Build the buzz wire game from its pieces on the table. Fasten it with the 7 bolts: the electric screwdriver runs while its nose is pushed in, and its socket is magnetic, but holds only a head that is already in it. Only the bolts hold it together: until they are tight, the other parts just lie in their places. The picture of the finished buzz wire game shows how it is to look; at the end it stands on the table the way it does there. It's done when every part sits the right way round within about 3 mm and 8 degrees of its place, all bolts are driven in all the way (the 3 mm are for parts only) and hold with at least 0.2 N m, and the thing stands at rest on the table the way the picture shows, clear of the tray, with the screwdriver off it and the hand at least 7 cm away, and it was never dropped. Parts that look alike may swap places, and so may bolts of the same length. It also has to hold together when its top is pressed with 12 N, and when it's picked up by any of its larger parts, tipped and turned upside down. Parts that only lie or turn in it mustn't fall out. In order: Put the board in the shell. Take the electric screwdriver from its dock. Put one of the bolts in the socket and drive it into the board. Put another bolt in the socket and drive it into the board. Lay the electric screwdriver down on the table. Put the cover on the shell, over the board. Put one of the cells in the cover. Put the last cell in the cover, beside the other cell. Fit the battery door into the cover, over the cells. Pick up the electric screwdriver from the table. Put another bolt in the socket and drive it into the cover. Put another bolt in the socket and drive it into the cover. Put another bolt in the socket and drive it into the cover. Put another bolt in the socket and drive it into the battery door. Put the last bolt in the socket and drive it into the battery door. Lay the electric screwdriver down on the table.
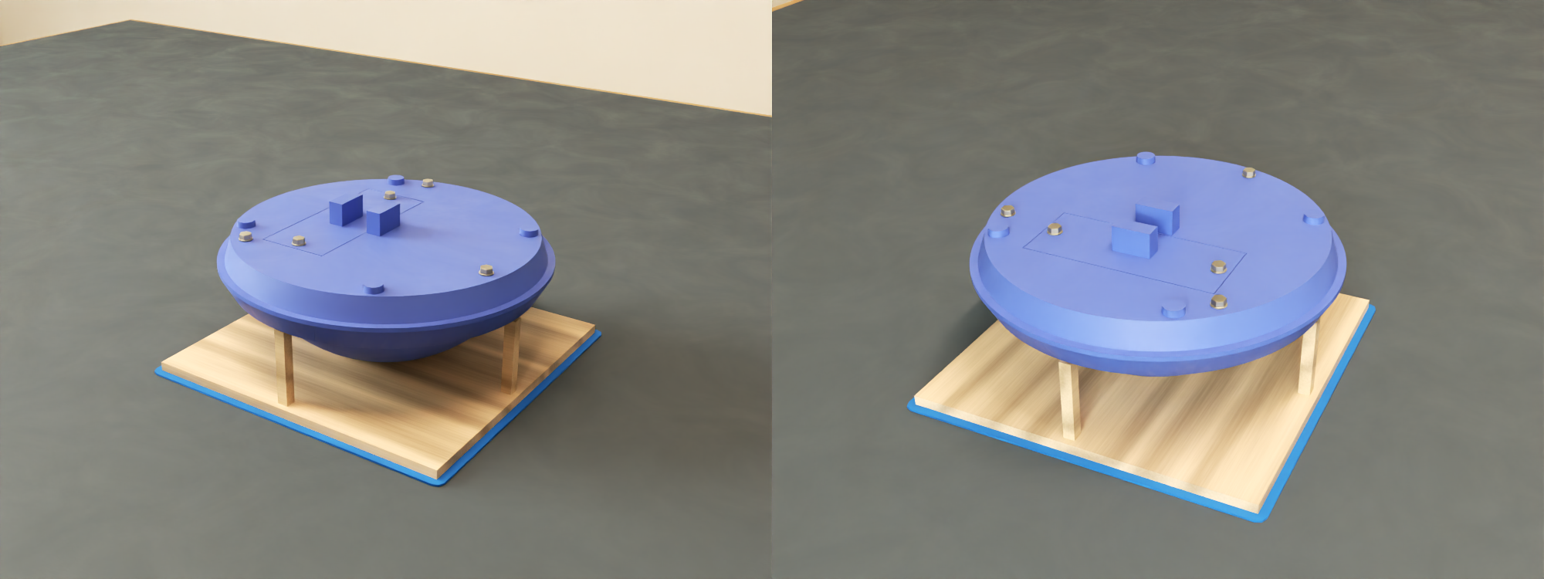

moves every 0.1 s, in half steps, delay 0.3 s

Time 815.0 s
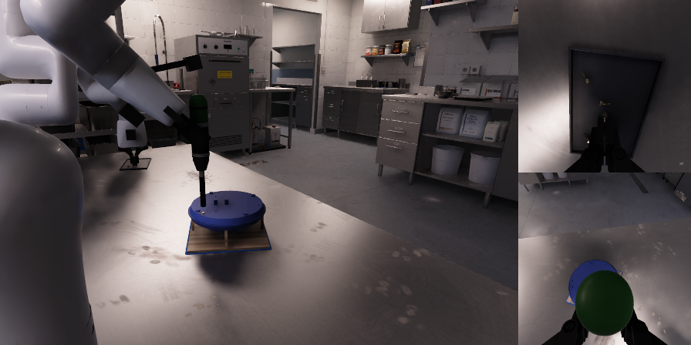C518 R472530393564570531543501409033e451448278 L382583537500600498594501533002e361453464

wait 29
R499498502 L500498500
R494494513500498500500 L500486500
R488488529500494500500 L503472500500502500500
R483480551500490500500 L511462493500512500500
R478476570500486500500 L523464482500524500500
R473472582501482498500 L537474471500540500500
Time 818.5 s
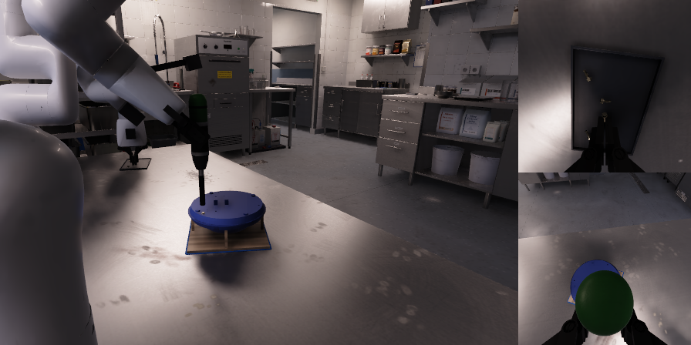C518 R471529397564570532544501410033e452447280 L382580537500600498595500532002e362452461

R472470586501480498500 L552486460499554502500
R474470585500482500500 L557494456499560502500
R472468583502482501500 L558492455500562500500
R471472575503482500500 L557494454501560498500
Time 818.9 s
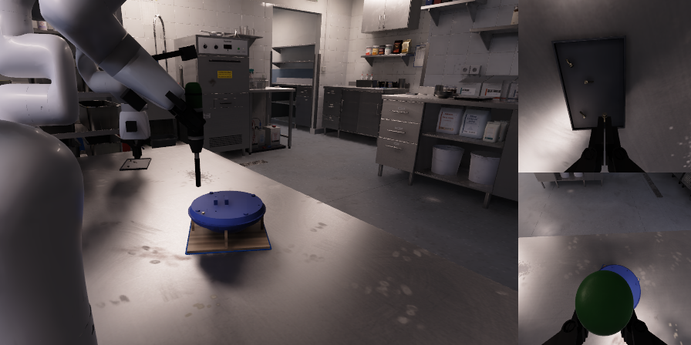C518 R466523413560570539555500416033e452446292 L389575531499600497600501504002e365449454

R475476565501484498500 L558496452501560498500
R481486551500488500500 L560496453501560498500
R486494538502492501500 L561494455503560497500
R495506519 L560494453504558495500
